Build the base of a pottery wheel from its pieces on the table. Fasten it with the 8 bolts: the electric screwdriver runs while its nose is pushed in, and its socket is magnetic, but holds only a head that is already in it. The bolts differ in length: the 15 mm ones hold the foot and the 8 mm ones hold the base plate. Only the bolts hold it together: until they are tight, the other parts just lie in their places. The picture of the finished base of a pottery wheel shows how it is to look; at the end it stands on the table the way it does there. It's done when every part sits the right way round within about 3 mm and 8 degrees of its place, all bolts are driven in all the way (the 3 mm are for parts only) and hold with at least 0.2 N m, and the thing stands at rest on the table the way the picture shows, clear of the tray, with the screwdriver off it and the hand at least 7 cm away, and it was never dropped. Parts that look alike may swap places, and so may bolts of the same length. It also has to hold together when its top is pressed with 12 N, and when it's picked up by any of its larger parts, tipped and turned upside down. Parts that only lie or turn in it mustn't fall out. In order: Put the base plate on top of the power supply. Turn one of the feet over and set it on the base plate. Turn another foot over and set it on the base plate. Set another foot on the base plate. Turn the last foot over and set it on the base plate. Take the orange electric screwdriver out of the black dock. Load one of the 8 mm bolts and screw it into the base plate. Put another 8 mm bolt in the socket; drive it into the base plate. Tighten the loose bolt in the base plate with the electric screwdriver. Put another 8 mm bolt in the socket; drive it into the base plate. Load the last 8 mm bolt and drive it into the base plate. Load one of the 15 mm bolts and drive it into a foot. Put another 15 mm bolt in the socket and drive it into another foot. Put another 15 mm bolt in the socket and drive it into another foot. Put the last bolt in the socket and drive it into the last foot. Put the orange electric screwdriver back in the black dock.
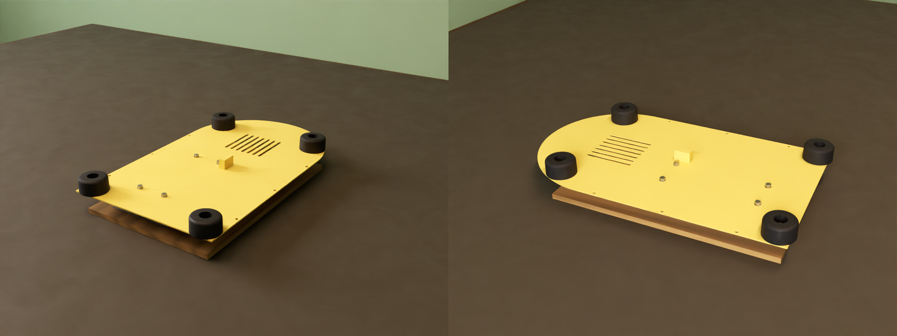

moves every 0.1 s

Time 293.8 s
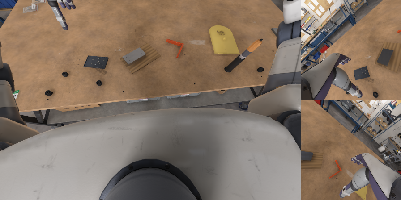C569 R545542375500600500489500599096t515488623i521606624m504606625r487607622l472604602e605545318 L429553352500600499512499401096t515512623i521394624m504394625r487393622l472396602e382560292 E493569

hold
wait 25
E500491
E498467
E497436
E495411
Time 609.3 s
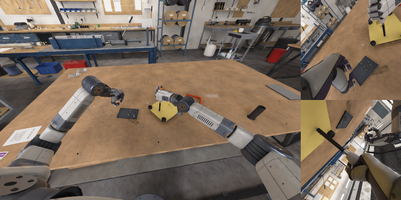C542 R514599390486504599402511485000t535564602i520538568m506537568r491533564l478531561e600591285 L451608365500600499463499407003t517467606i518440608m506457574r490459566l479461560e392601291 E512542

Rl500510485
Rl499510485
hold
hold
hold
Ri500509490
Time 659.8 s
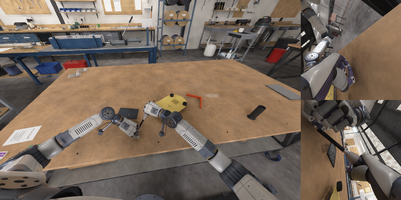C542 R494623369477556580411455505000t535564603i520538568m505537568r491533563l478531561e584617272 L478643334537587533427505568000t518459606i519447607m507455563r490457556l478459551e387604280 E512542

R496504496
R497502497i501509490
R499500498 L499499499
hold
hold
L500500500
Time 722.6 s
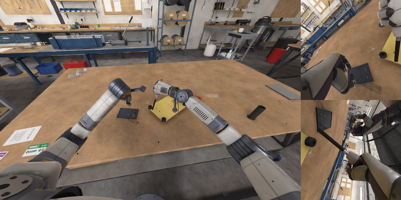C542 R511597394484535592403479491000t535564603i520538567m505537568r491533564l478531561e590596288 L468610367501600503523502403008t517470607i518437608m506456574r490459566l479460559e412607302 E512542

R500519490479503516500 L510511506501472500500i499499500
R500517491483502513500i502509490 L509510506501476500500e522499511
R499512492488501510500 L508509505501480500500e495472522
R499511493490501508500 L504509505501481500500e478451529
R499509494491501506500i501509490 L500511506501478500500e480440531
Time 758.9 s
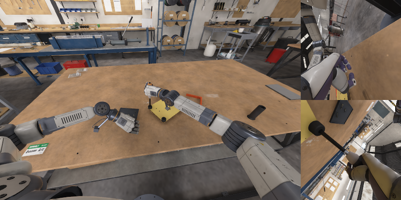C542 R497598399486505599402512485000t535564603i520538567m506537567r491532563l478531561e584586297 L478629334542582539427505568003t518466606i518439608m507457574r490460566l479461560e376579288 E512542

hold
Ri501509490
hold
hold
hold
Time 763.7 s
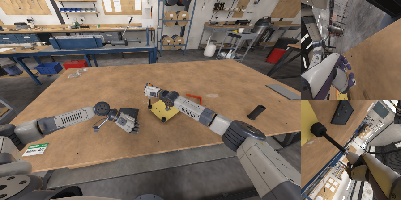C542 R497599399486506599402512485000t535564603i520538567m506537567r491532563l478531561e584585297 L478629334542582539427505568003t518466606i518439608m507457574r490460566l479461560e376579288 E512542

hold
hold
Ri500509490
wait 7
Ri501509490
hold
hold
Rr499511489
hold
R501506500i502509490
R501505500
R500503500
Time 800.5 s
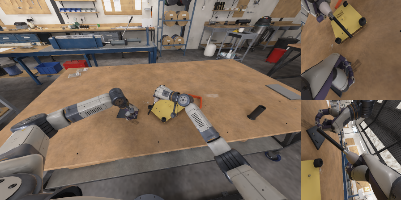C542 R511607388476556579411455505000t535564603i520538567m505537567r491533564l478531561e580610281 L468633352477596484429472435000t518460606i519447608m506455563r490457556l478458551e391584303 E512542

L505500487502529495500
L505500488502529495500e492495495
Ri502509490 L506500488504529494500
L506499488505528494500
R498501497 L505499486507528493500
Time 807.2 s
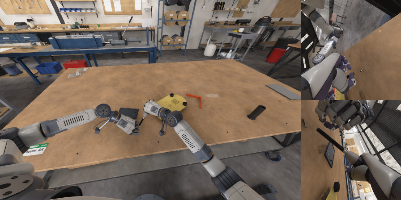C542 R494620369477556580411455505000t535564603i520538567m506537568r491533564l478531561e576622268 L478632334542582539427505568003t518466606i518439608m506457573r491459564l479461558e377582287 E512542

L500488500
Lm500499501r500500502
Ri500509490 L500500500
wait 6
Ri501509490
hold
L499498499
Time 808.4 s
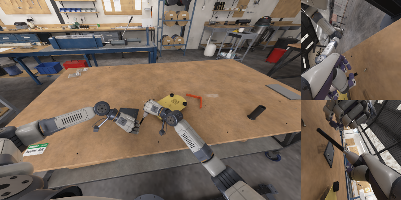C542 R495619369477556580411455505000t535564603i520538568m506537568r491533564l478531561e576622268 L478629334542582539427505568003t518466606i518440608m506456574r491459566l479461559e377581287 E512542

Rm499509490 L498496498
L496493496
L496491495
L496492495
L497494497
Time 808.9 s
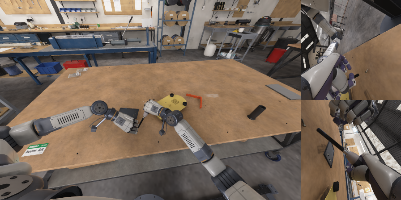C542 R495619369476556580411455505000t535564603i520538568m505537568r491533564l478531561e576622268 L476626332542582539427505569003t518466606i518440608m506456574r491459566l479461559e375579285 E512542

Rr499510488 L498496499
hold
hold
Rm500509490
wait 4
Rr499510489
R502498503 L500500501499499501500
R506495506 L500501502497496502500
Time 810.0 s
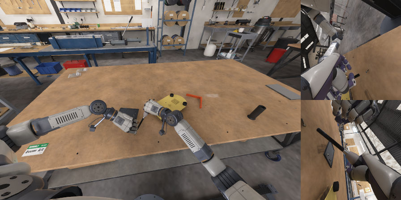C542 R495619369476556580411455505000t535564603i520538568m505537567r491532563l478531561e576622269 L476625332541583538427505568003t518466606i518440608m506456574r491459566l479461559e375578285 E512542

R512491513 L501502506494492504500
R517487519 L502502509491487506500
R522483525 L503502512488482507500
R525480529 L503503513485478508500
R524480529 L502503514484476507500
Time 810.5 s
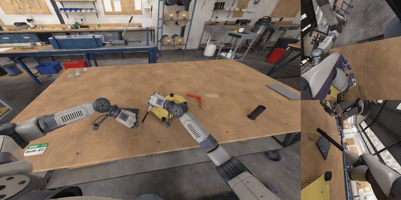C542 R502614378477556580411455505000t535564603i520538568m505537567r491532563l478531561e582614276 L476626335526591533414507551003t518466606i518440608m506456574r491459566l479461559e378580290 E512542

R522482525499500500500 L502503513485474506500
R516485519r498510489 L501503513485473504500e506499509
R511489513 L501502512485473503500
R505494507 L501503512485473501500
L500503511485473500500
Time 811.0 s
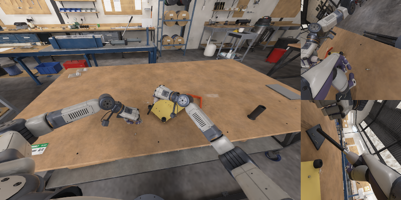C542 R511607388476556579411455505000t535564603i520538568m505537567r491532563l478531561e584607282 L476628342507599512400507502003t518466606i518440608m506456574r491459566l479461559e381580294 E512542

R501499500 L500503510487475499500
L500502508488478499500
L500501506491483499500
L500501504494489499500
L500500502497494499500
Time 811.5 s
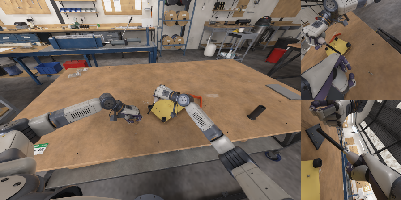C542 R511606388477556579411455505000t535564603i520538568m505537567r491532563l478531561e584607282 L476629345507600495405505468003t518466606i518440608m506456574r491459566l479461559e382581295 E512542

Rr499511490
hold
hold
hold
hold
hold
hold
hold
Rr499510489
hold
hold
hold
L500500500
hold
Rr498510489
hold
hold
hold
hold
hold
hold
hold
hold
Rr499510489
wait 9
Ri502509490 L500500499500501500500
L500500498500504500500
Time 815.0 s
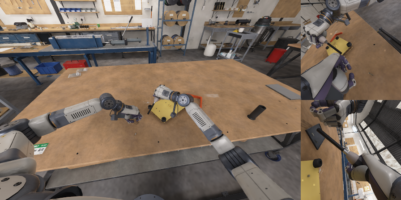C542 R511607388477556579411455505000t535564603i520538568m505537567r491533564l478531561e584607282 L476629345508600494406505466003t518466606i518440608m506456574r491459566l479461559e382581295 E512542

L501501496500509500500
Ri501509490 L502501494500515500500
L502502492500521500500
L502502491500526500500
L503502489500529500500
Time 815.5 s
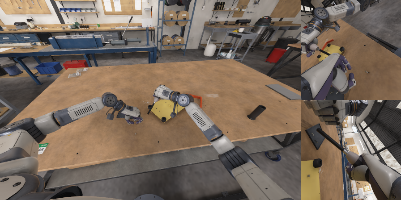C542 R511607388477556579411455505000t535564603i521538567m506537567r491533563l478531561e584607282 L477630342506600493400505494003t518466606i518440608m506456574r491459566l479461559e385583297 E512542

L503502489500530500500
L503503488500530500500e516504515
Ri500509490 L502503488500530500500
L502502489500529501500
L502502491500526501500
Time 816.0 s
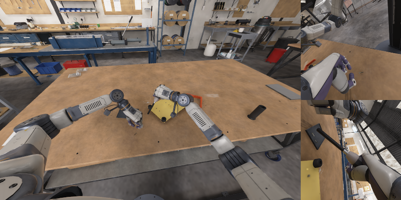C542 R511606388477556579411455505000t535564603i520538568m506537567r491533564l478531561e584607282 L478631336502600491411506544003t518466606i518440608m506456574r491459566l479461559e393585304 E512542

L502502493500520500500
L501501495500514500500
L500500497500508500500
L500500498
hold
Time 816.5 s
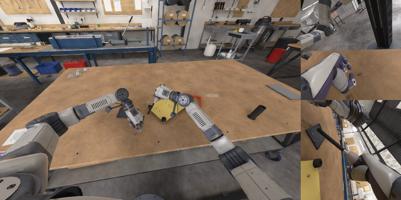C542 R511606388477556579411455505000t535564603i520538568m506537567r491533564l478531561e584607282 L478632334500600491423506563003t518466606i518440608m506456574r491459566l479461559e398586308 E512542

hold
hold
hold
hold
Ri501509490
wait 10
Rm499509491
L500504499
L498511498500498500500
L497519496500496500500
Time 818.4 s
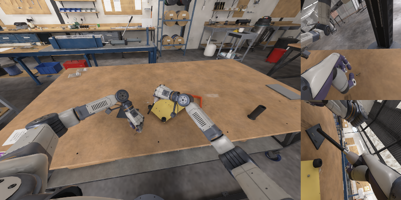C542 R511606388477556579411455505000t535564603i520538568m505537568r491533564l478531561e584607282 L478634333500600491421506562003t518466606i518440608m506456574r491459566l479461559e397587307 E512542

L496525495500495501500
L497525496500496500500
L499519498500498500500
L500511499
Rm500509490 L500507500
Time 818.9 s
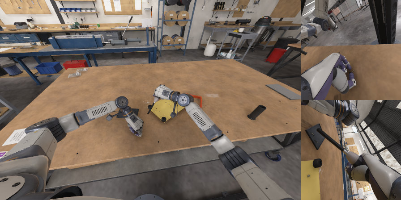C542 R511606388477556579411455505000t535564603i520538568m505537568r491533564l478531561e584607282 L477644332500600491419505558003t518466606i518440608m506456574r491459566l479461559e396590304 E512542

Rr499510488
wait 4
Lt500500501
L500501499
hold
hold
Rr498510489 L500502500
Lt500498499i500503499m500500499r500500499l500500499
Li501504498m500500497r499500497l500500497
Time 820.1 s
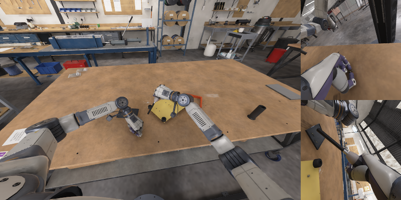C542 R511606388477556579411455505000t535564603i520538568m505537568r490532563l478531561e584607282 L477644332500600491419505558001t517465606i518441608m506456573r491459566l479461559e396591304 E512542

Lt500498499
Lm500500497r500500497
Lt500499500i500501500m500500497r500500497l501499498
Lm500500497l501499498
Rr499511489 Lt500499500i500501500m500500497r500499497l500499498
Lt500498500l500499498
Li500501500
L500501499
L500502499i500501500
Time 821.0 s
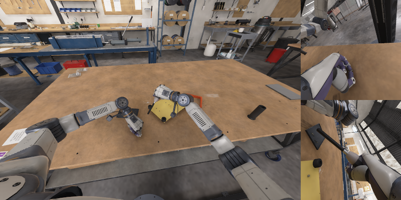C542 R511606388477556579411455505000t535564603i520538568m505537568r491533563l478531561e584607282 L477645332500600491419505558000t517462605i519445606m506456567r490459559l479459553e396591304 E512542

hold
L500501500
Lt500499501i500501500
L500502500
hold
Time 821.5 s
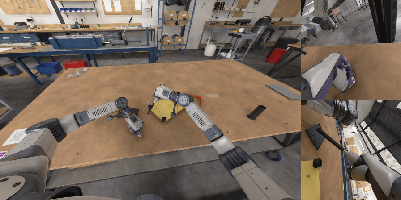C542 R511606388477556579411455505000t535564603i520538568m505537568r491533563l478531561e584607282 L477645332500600491419505558000t517461604i519446606m506456567r490459559l479459553e396591304 E512542

Li500501500
Rm500509490
hold
Lt500499500
hold
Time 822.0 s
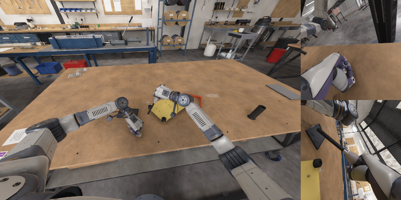C542 R511606388477556579411455505000t535564603i520538568m506537567r491533563l478531561e584607282 L477645332500600491419505558000t517460604i519446606m506456567r490459559l479459553e396591304 E512542

L500501500i500502500m500499499
L500499500
L500496500t500498500
L500492500
Rr499511490 L501487501t501497499i501502499
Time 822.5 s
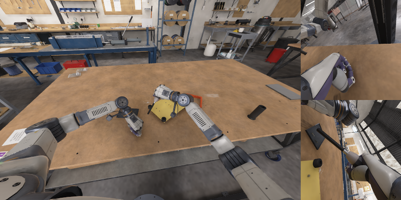C542 R511606388477556579411455505000t535564603i520538568m506537567r491533563l478531561e584607282 L477644332500600491419505558000t517460605i519447607m507456566r490459559l479459553e396590304 E512542

L503483503t501496499i501503498r500499499l500500499
L503481504i501504498m500500499r500499498
Ri502508489 L503482505m500500498l500499498
L502486504t500496498r499499498
Lm500499498
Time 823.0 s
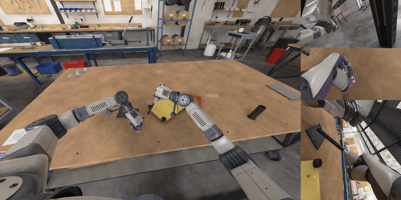C542 R511606388477556579411455505000t535564603i521538567m506537567r491533564l478531561e584607282 L478635334500600491419505558000t518459605i520447607m507456564r490458557l478458552e397588306 E512542

Rr498510489 L501498500i500505498
Ri501509490
Lr500500499
Ri500509490
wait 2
Li501504497
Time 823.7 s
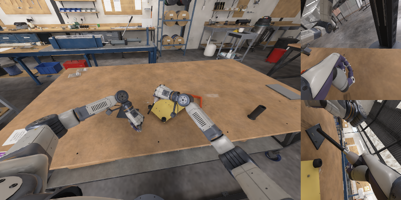C542 R511606388477556579411455505000t535564603i520538567m506537567r491533564l478531561e584607282 L478635334500600491419505558000t517460606i519447608m507455563r490457556l478458551e397588306 E512542

hold
R498501497 L499499500501500499500
R495503493 L499499499503501497500
R491506489 L498499498507502493500
R487507485l500509487 L498499497512504489500
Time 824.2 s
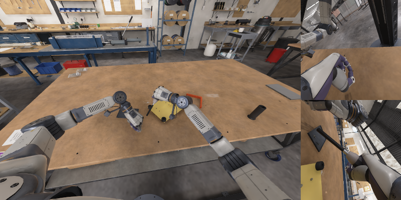C542 R509608386477556579411455505000t535564603i520538567m506537567r491533564l478531561e584609281 L478634334504600495420506559000t517459606i519447607m507455563r490457556l478458551e395588304 E512542

R485509483 L497498497516504486500
R484511481m499509490 L497498496519505484500
R484512481 L497499496520504483500
R483512480r499510489 L497501496520503483500
R483513480 L497505497518502485500
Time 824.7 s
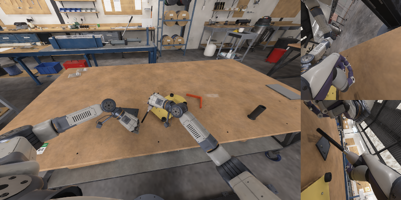C542 R500614376477556579411455505000t535564603i520538567m505537568r491533564l478531562e581615275 L478634334533590527426507567000t517459606i519447607m507455563r490457556l478458551e383587292 E512542

R485513482l500508486 L498509497515501489500
R487512485 L499513498510501493500e490498486
R490510488 L500514499506500496500
R492508490 L500512500503500498500
R494506492 L500508499
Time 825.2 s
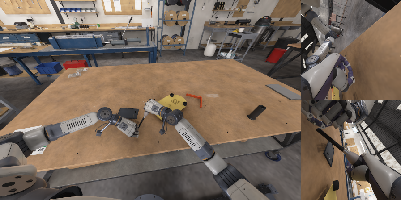C542 R495620369477556579411455505000t535564603i520538567m505537567r491533564l478531561e578620270 L478639333542582539427504569000t517459606i519447607m507455563r490457556l478458551e379587285 E512542

R495504494 L500504500
R497503496
Rm500509490 L500500499
L500499499
R500500500
hold
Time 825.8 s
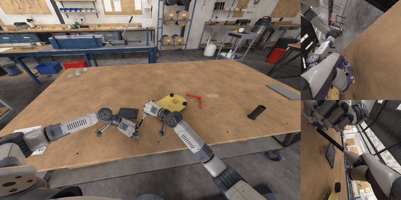C542 R494621368476556579411455505000t535564603i520538567m505537567r491533564l478531561e577622269 L478640333542582539427504569000t517459606i519447607m507455563r490457556l478458551e379587285 E512542

hold
hold
Ri501509490
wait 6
Rl500508485
hold
Rr499510488
hold
hold
hold
R500499499
R499499498
R498499498
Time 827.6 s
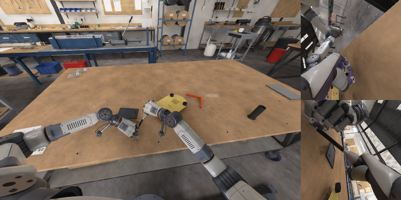C542 R493621368476556579411455505000t535564603i520538567m505537567r491532563l478531561e577622268 L478640333542582539427504569000t517459606i519447607m507455563r490457556l478458551e379587285 E512542

R498499498
R499500498
R499502498r498510489
R498503497l500508486
R497504497
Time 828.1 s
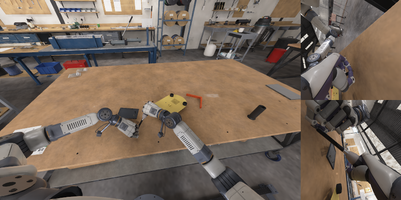C542 R493622367476556579411455505000t535564603i520538567m505537567r491532563l478531561e576622268 L478640333542582539427504569000t517459606i519447607m507455563r490457556l478458551e379587285 E512542

R496504497
R496504497m500509491
R496505496
R496505495r499511489
R496505496
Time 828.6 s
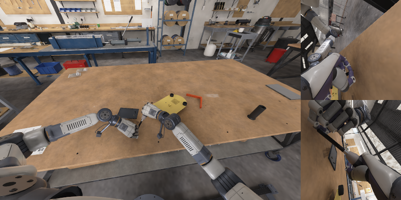C542 R491623366476556579411455505000t535564603i520538567m506537568r491532563l478531561e576623267 L477641333542582539427505569000t519460606i519447607m507455563r490457556l478458551e378587285 E512542

R497504497 Lt499495497
hold
hold
R499501498 Lt499496498
R500499499 Lt499497498i500502499
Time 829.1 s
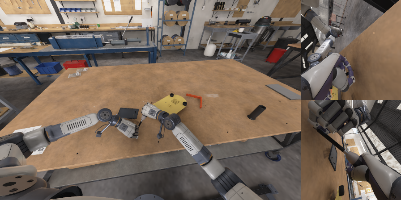C542 R491624366476557579411455505000t535564603i520538567m506537568r491532563l478531561e576623267 L477641333542582539427505569000t519459606i519448606m507455563r490457556l478458551e378587285 E512542

R501498500 L502498502t500498499i500501500
R502498501 Lt500499500i500501500
R501498501 L501498502t500502500i500498500
R501498500 Lt500504500i500496500
R500498500 L500498501t500502500i500499500
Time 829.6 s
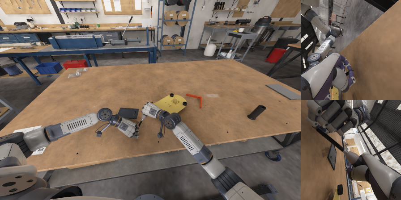C542 R492623366476556579411455505000t535564603i520538567m506537568r491532563l478531561e576623267 L478640333542582539427504569000t519462606i519445607m507455563r490457556l478458551e379587285 E512542

R501498500r499511490 L500498500t500503500i500498500
R502497501 L500497500t500502500i499496500
R503496502 L500495500
R504494504 L500490500i499496500
R504493505m499509490 L501483499t500501500m500501503r500501502l500501502
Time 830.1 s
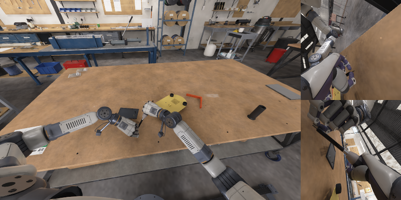C542 R493621367476556579411455505000t535564603i520538568m506537568r491533564l478531561e577622268 L478637333542582539427504569001t519464606i518441607m507455563r490457556l478458551e378587285 E512542

R504494504 L501479499t500502501i500499501m500502507r501503503
R503495503e499500501 L500478500t499502501m500502507r500502506l501502505
R502496502r498510489 L500482500m500501507r500501504l500501503
L500490500t499501500m500500505r500500503
L500497500m500500502r500500502l501501503
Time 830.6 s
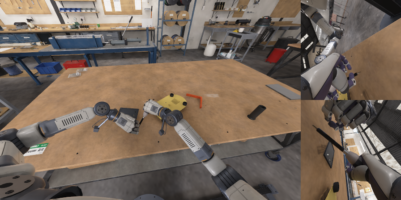C542 R494619369476556579411455505000t535564603i520538567m505537568r491533564l478531561e577621269 L478629333542582539427504569002t518466606i518440608m507457573r490460562l478460556e377583286 E512542

Lm500499502r500500502
Rm500509490 Lr500500502l501501503
Lr500500502
Lr500500502
Ll500500501
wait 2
Rr499510489
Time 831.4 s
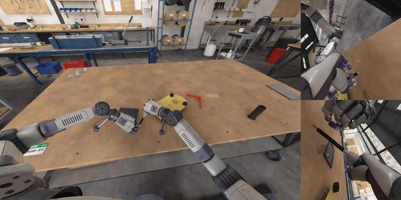C542 R494619369476556579411455505000t535564603i520538567m505537567r491533564l478531561e577621269 L478629333542582539427504569003t518466606i518440608m507456574r490460566l479461560e377583286 E512542

hold
R501499500500500500500
R504495500502500498500
R507490501504499496500
R512482502507499494500
R517476503510499491500
